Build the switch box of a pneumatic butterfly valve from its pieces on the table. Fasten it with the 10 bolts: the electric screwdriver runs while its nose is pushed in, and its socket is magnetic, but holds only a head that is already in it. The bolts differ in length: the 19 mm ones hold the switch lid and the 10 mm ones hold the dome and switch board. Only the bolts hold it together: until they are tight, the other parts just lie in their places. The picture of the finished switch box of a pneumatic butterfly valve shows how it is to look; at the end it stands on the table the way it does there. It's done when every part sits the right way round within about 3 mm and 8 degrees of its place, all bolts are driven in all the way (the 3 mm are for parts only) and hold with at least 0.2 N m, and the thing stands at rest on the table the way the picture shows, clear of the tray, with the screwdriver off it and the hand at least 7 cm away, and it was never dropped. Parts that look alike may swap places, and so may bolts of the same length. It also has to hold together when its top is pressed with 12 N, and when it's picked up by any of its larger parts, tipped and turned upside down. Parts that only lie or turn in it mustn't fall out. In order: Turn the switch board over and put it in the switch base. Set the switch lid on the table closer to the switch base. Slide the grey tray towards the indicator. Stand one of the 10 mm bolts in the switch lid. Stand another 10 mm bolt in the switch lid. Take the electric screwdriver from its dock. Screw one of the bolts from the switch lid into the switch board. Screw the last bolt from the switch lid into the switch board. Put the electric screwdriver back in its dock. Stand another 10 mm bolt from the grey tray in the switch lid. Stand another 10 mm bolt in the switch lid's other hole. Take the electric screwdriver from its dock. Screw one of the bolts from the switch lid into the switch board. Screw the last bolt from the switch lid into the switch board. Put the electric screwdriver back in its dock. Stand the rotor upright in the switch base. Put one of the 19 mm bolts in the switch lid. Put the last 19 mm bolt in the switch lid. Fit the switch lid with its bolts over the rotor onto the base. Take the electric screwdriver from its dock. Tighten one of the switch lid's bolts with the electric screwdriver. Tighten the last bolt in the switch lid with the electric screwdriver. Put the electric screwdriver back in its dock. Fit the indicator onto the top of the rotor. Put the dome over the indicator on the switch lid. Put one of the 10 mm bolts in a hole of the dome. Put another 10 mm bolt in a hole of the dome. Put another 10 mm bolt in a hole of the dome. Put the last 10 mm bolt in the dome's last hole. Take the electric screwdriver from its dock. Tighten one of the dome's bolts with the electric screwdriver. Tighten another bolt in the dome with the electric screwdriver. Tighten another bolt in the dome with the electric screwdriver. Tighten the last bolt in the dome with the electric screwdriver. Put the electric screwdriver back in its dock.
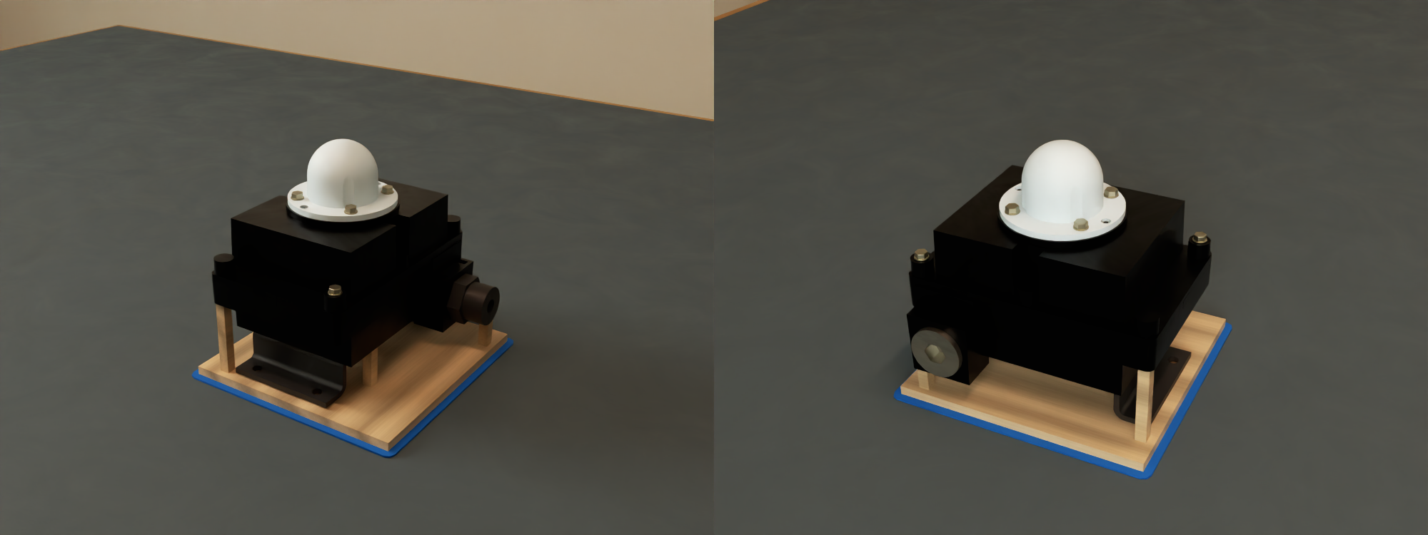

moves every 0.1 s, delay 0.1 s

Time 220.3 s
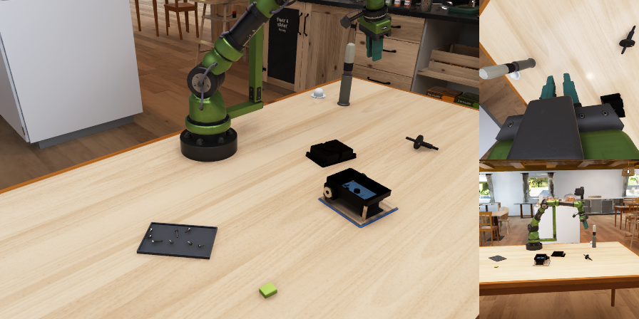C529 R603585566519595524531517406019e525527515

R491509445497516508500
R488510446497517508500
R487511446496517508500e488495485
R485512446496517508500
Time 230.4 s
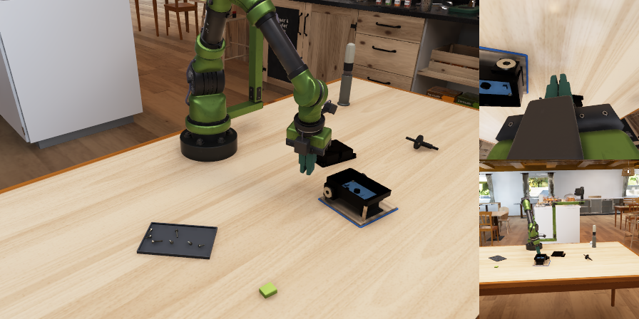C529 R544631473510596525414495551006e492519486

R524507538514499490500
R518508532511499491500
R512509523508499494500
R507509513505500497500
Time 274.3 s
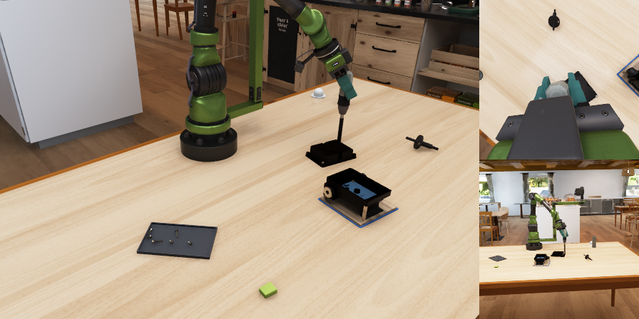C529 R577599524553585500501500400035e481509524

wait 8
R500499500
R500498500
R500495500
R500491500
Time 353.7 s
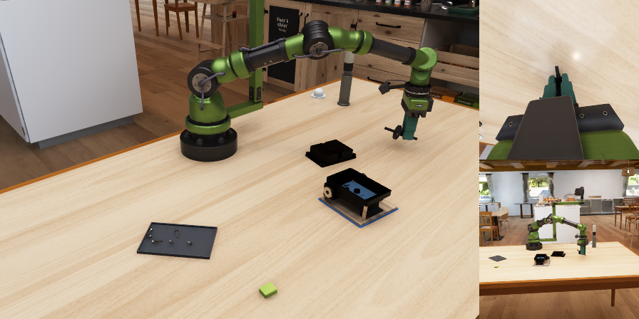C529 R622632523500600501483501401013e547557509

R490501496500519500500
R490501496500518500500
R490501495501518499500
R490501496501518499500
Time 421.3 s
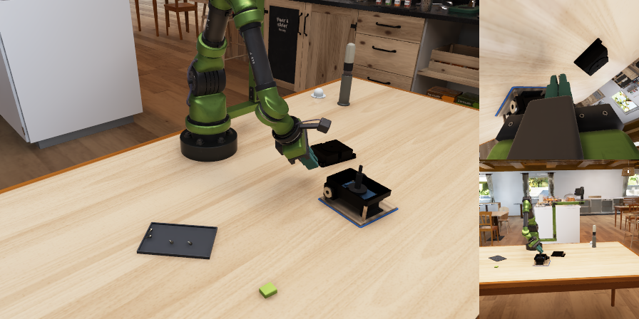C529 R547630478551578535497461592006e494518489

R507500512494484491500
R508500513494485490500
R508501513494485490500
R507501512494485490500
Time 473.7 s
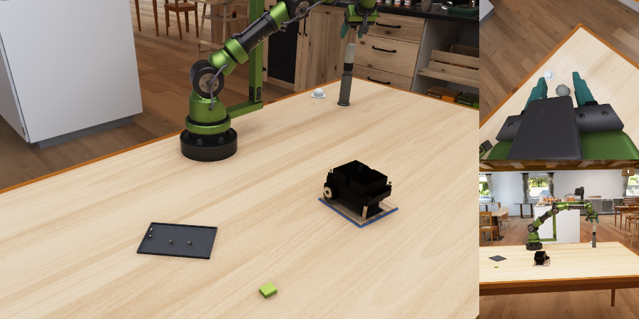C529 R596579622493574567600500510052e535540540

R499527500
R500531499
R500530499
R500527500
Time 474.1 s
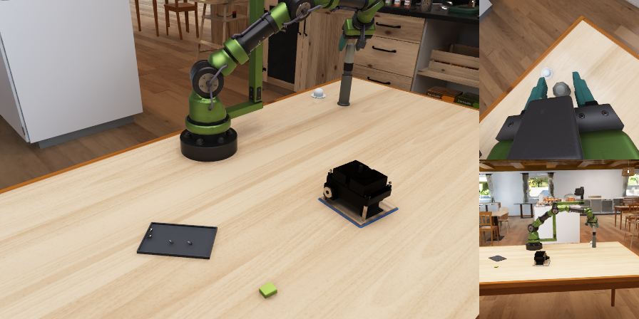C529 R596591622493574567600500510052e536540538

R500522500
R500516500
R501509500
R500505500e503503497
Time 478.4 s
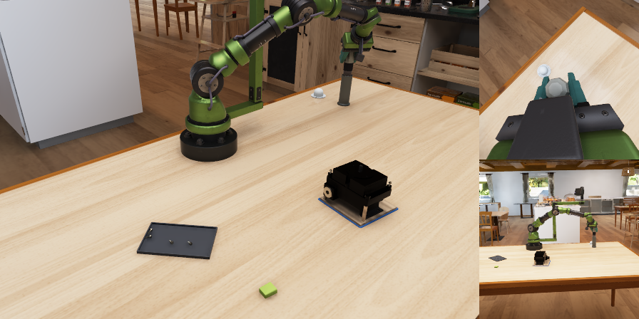C529 R596600622493574567600500510035e538543537

R500485500
R501474500
R501465500
R500459500
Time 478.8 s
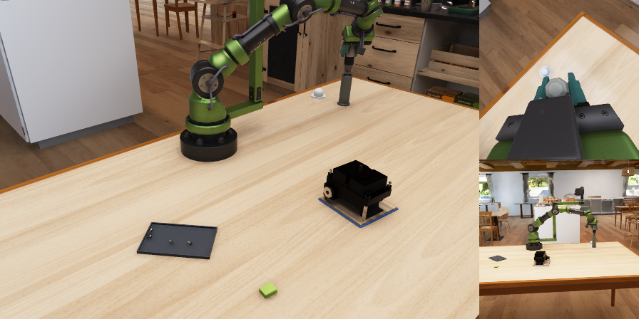C529 R596592622493574566600500510035e537542538

R500456501
R499456499
R498460493
R496466484
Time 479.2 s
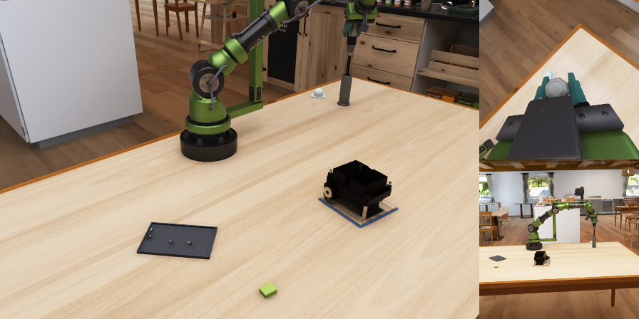C529 R596574621494575566600500509035e535540540

R493476473e491483478
R490485463
R488492455
R486496450500499500500
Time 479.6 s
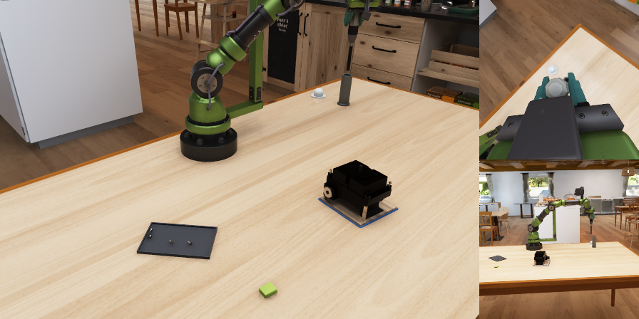C529 R592565608494574567600500509035e531532532

R485500447
R485501446
R485501446
R486501446
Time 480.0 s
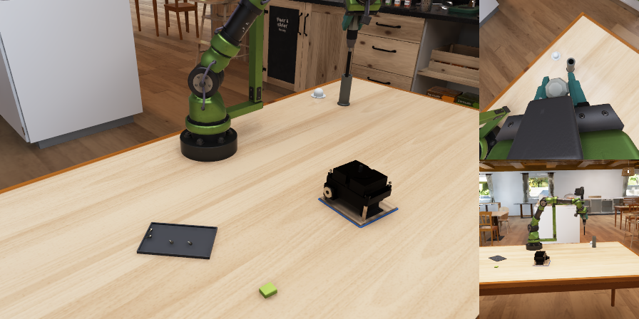C529 R586564586494574567600500510035e519522519

R486503446e477490481
R486503446
R484503446
R484503445
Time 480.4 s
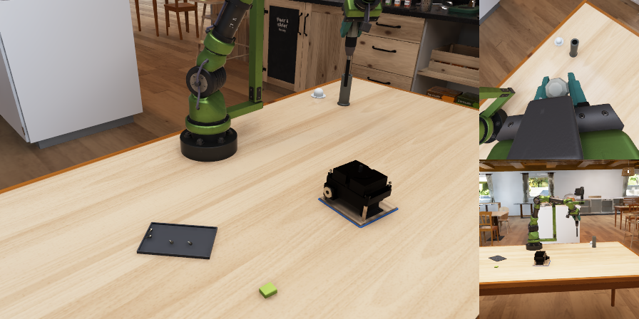C529 R580565563494574567600500510035e509517511

R484504446
R484504446
R484504447
R485504447
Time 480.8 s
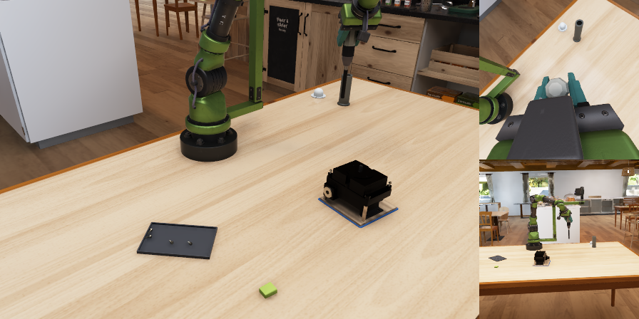C529 R574567540493574567600500510035e501514507

R485504447
R486504447
R486504446
R486505446
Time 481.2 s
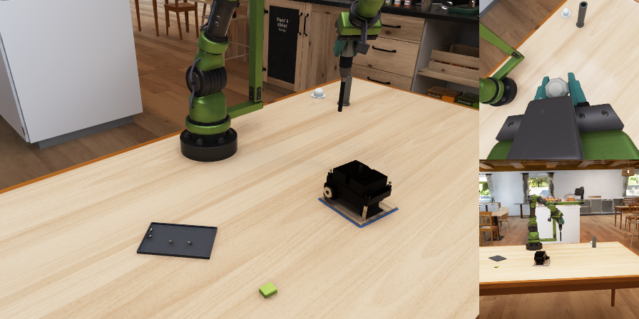C529 R568568517493574567599500510035e498514503

R486506447
R487506447e500508477
R486505447
R486504446
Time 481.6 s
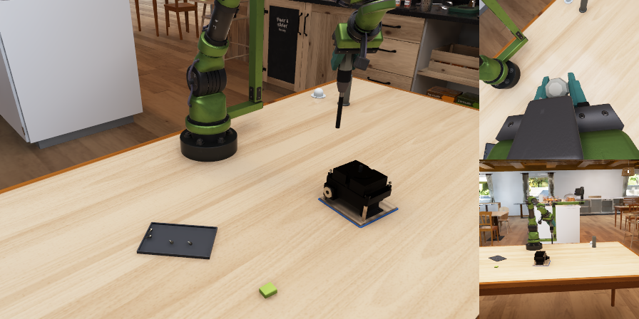C529 R562571494493574567599500510035e498517495

R487504447
R487506449
R487508452
R488509458
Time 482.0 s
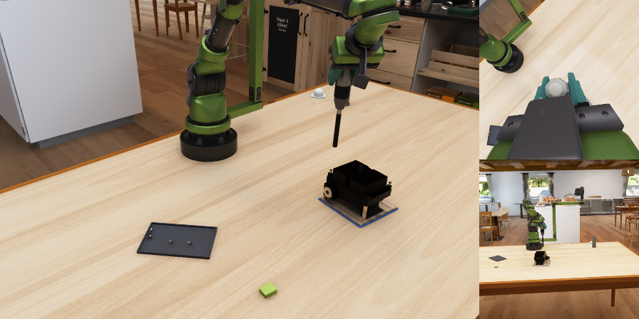C529 R556573472493574567599500510035e500523483

R491511469
R495511481
R498510492
R500508498
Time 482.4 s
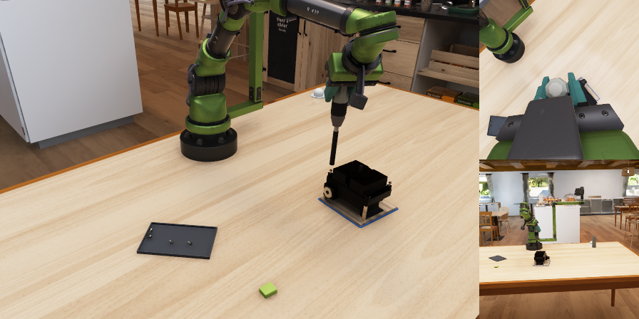C529 R553578460493574567599500510035e501529475

R500504501
R500501501
hold
hold
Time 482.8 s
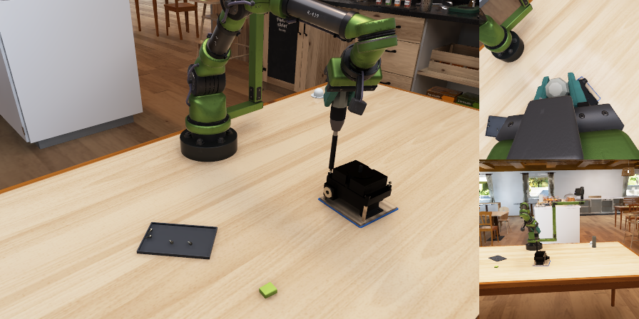C529 R553580460493574567599500510035e501529475

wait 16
R500500500
R500501500
R500502500
R500503500
R500503500
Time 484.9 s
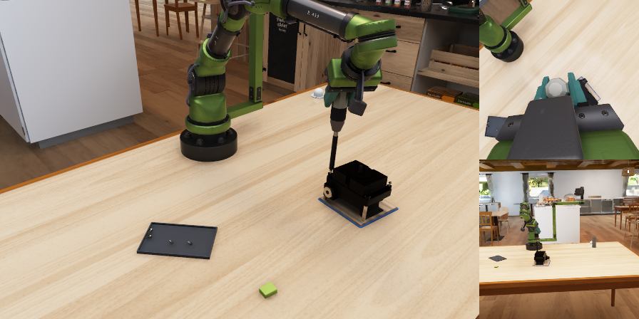C529 R553580460493574567599500510035e502529475

R499503500
R499504500
R500504500
R500504500
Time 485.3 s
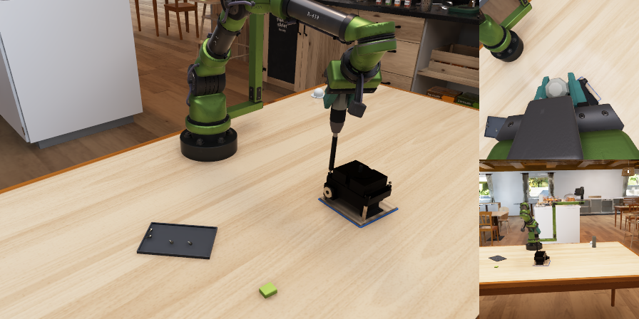C529 R553581460493574567599500510035e502529475

R500504500
R500504501
R500504502
R500505501501500499500
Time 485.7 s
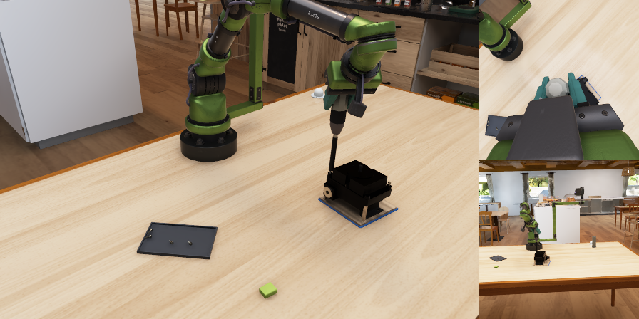C529 R553582460493575566599501510035e502529476

hold
R501505501
R501506501
R500499500500500500500
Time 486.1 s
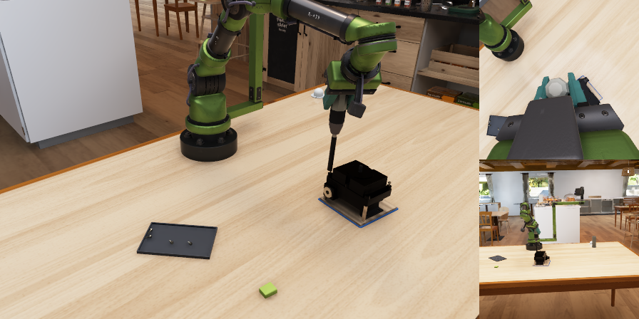C529 R553582460492575566599502510035e502529475

R502500499500500499500
R501501498
hold
hold
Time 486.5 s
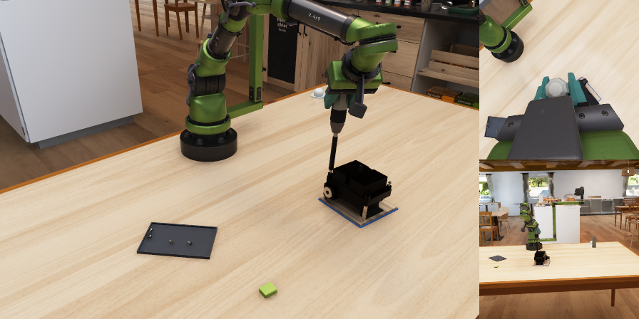C529 R553581460492574567599501510035e502530475

hold
hold
R500501500500500499500
R501502500
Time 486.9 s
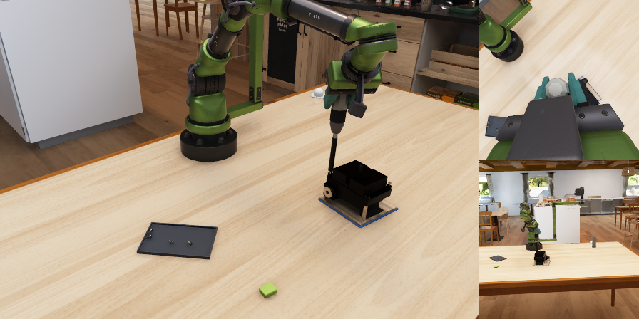C529 R553581460492574567599501510035e502529475

R501503500
R500505500
R500506500
R500505500
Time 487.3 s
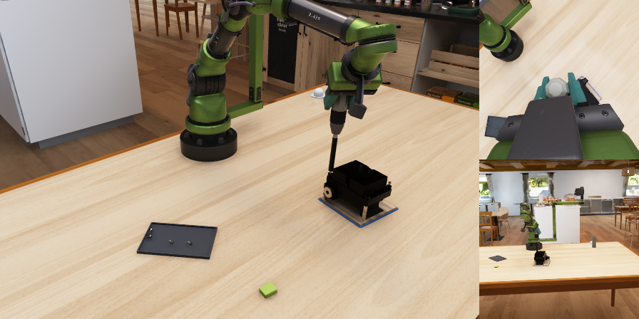C529 R553582460492574567599501510035e502529475

R500505500
hold
hold
hold
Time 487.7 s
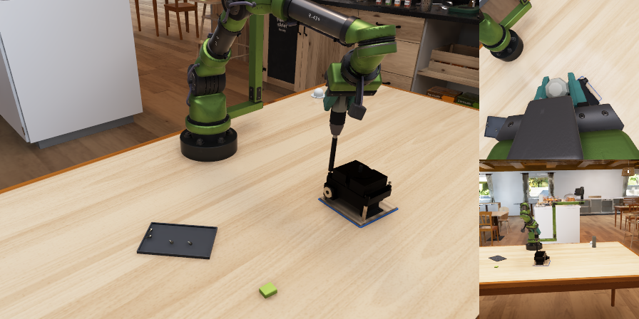C529 R553582460492574567599501510035e502529475

hold
hold
hold
hold
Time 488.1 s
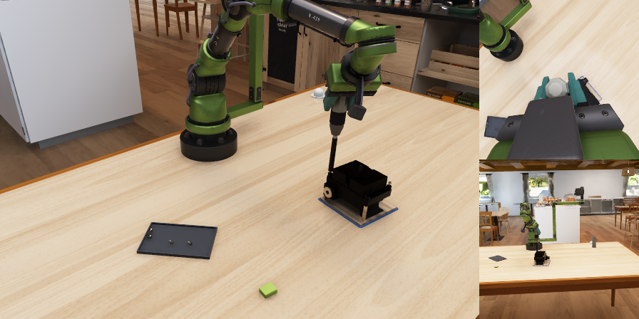C529 R553583460492574567599501510035e502529475

R500503500
R500502500
R500500500
R500498500
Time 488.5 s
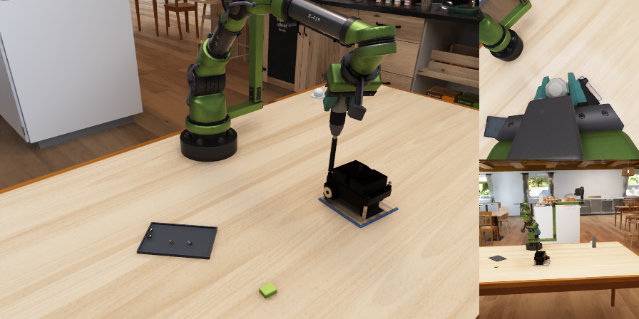C529 R553583460492574567599501510035e502529475

R500497500
R500497500
R501497500
hold
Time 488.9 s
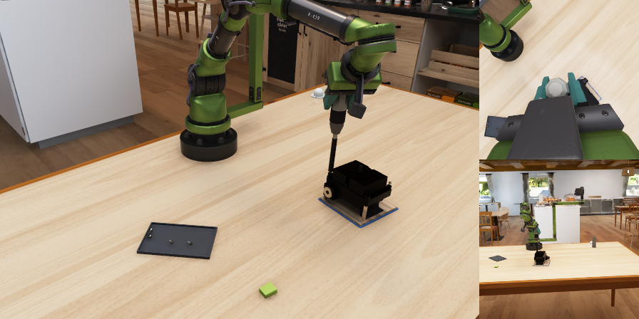C529 R553582460493574567599501510035e502529476

R501499500
R500501500500500499500
R500502500
R501502500
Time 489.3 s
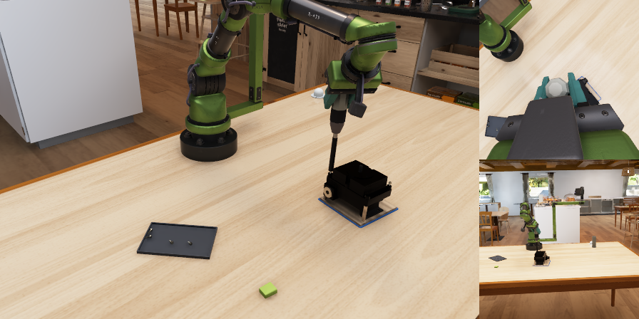C529 R553582460492574567599501510035e502529476

R501503499
hold
R500503500
R500503500
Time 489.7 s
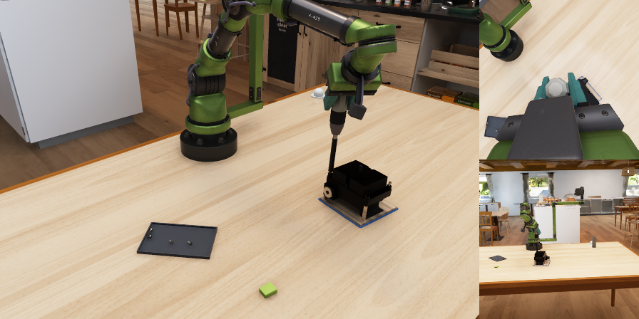C529 R553582460492574567599501510035e502529475

R501503500
R501504500
hold
hold
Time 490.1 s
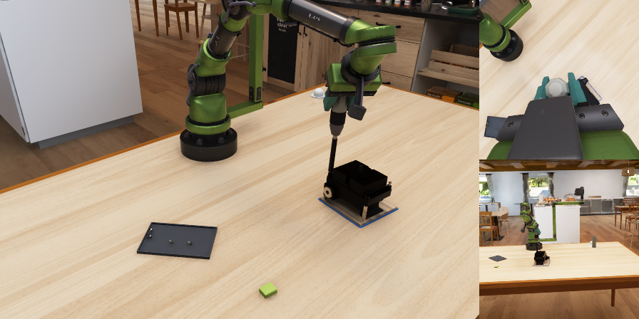C529 R553583460492574567599501510035e502529475

R501503500
R501504500
hold
R500504500
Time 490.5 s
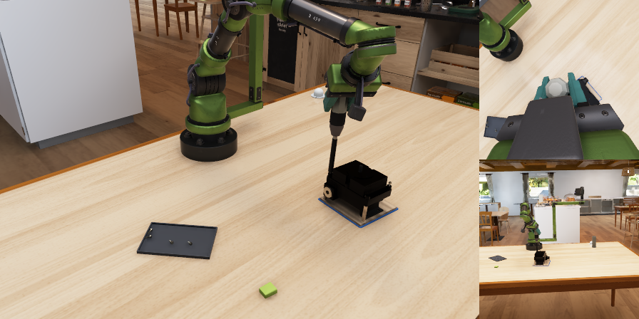C529 R553583460492574567599501510035e502529475

hold
hold
hold
hold
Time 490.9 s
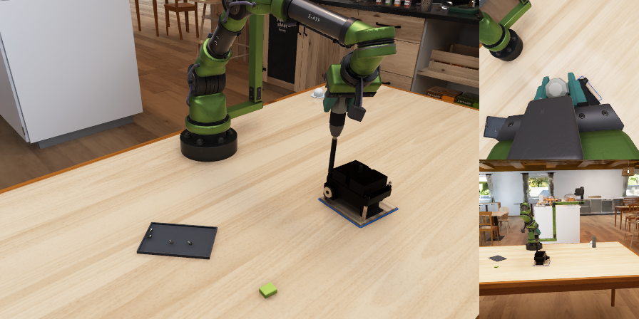C529 R553583460492574567599501510035e502529476

hold
hold
hold
hold
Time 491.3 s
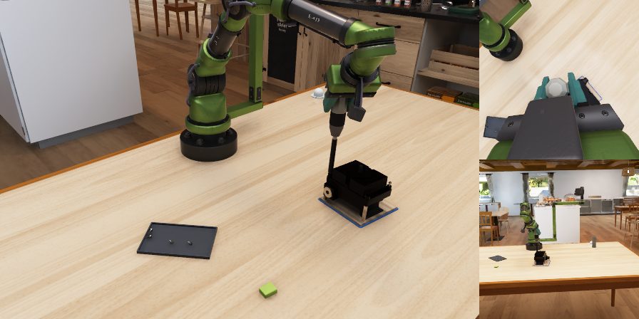C529 R553583460492574567599501510035e502529476

hold
hold
hold
hold
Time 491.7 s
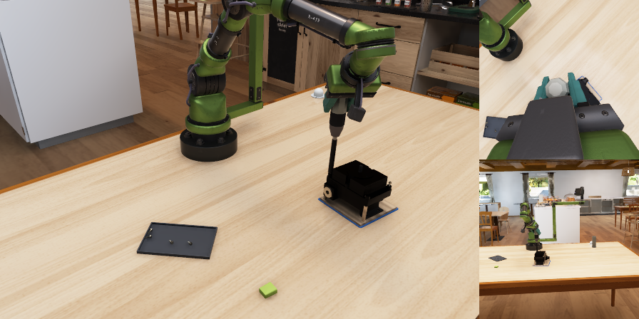C529 R553583460492574567599501510035e502529475

R501503500
hold
hold
R501503500
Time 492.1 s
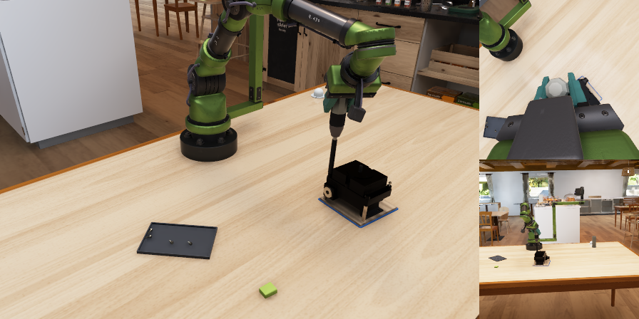C529 R553583460492574567599501510035e502529475

hold
hold
hold
hold
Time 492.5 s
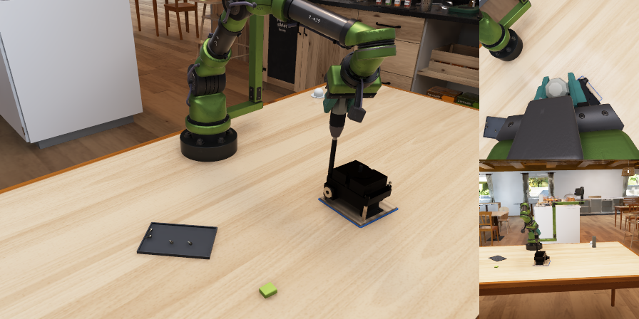C529 R553584460492574567599501510035e502530475

hold
hold
hold
hold
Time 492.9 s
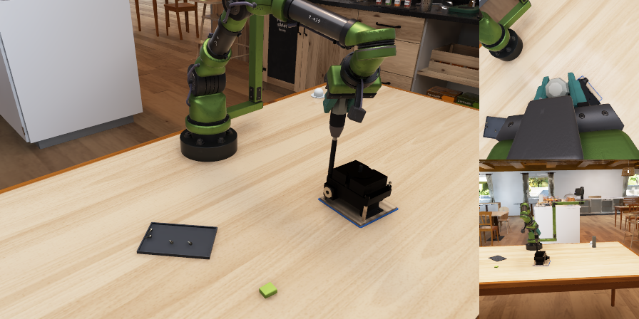C529 R553584460492574567599501510035e502530475

hold
hold
R500503500
hold
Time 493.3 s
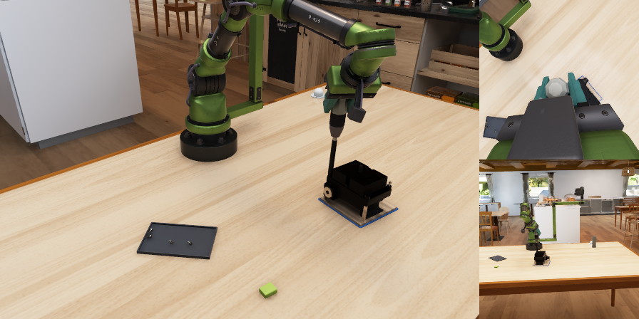C529 R553584460492574567599501510035e502530475

hold
R501503500
hold
hold
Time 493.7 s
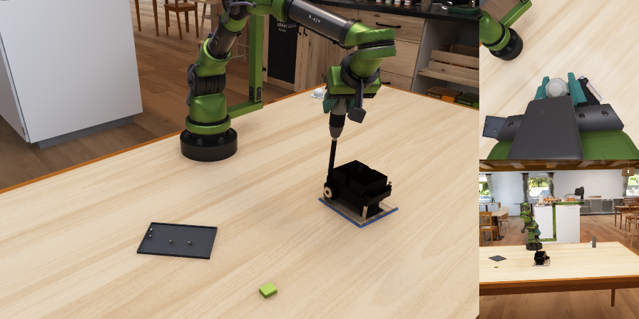C529 R553584460492574567599501511035e502530475

hold
hold
R501503500
hold
hold
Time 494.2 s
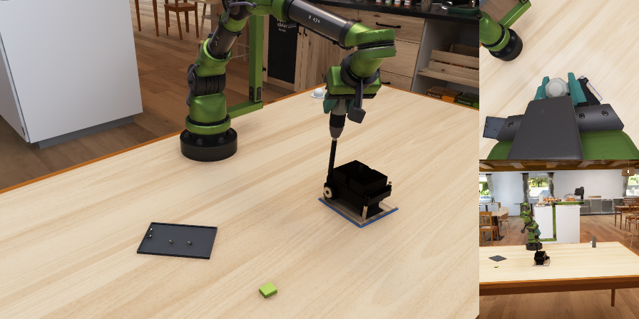C529 R553584460492574567599501510035e502530475

hold
R500503500
hold
hold
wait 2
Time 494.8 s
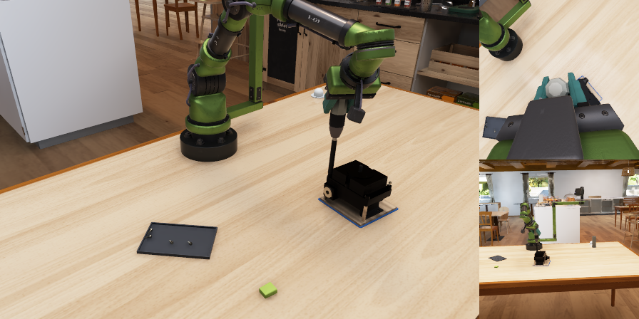C529 R553584460493574567599501510035e502529475

R500504500
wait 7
R500505500
hold
hold
hold
hold
R501506500
hold
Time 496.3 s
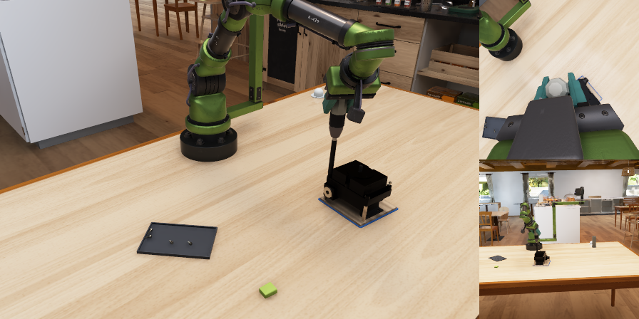C529 R553584460493574567599501510035e502529475

hold
hold
R500505500
R500504500
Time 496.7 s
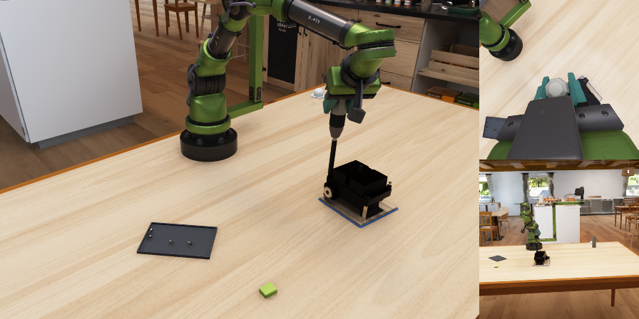C529 R553584460492574567599501510035e502530475

R500502500
R500501500
R501500500
R501500500
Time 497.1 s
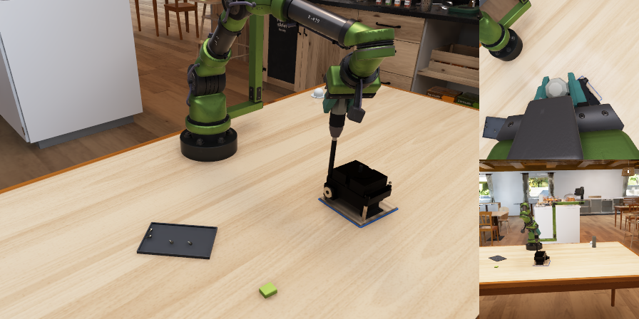C529 R553584460493574567599501510035e502529475

hold
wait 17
R501500500
R501497500
R501492500500501499500
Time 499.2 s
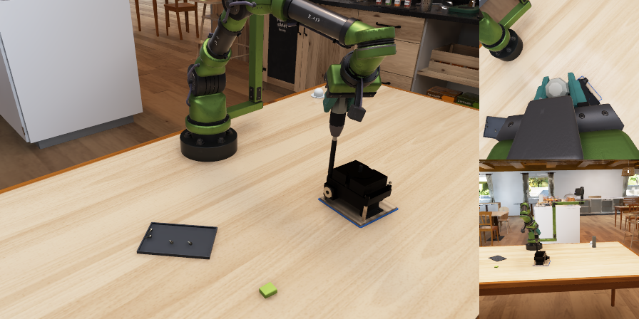C529 R553583460492574567599501510035e502529476

R503486499499502499500
R506480497499504499500
R510479495498507500500
R516480492497511501500
